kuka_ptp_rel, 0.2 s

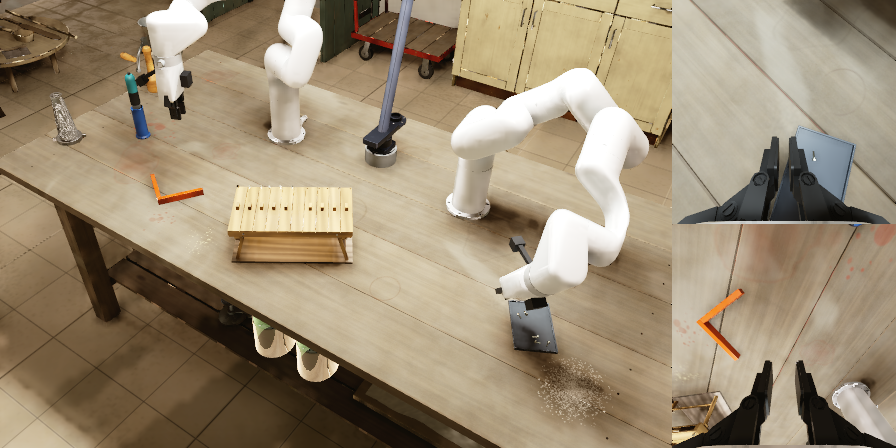R joints -23 -23 -3 144 -1 59 42, 371 -480 200, 0 0 -100, -92 -39 0, 24. L joints -93 52 67 103 -33 91 -145, 386 582 85, -38 -40 -83, -72 69 0, 10. Camera 1419 793 1126, -63 -42 -65, -56 83 0

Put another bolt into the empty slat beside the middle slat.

L: PTP_REL {A1 1.34, A2 2.94, A3 -3.69, A4 -4.41, A5 -1.23, A6 3.29, A7 -3.58}
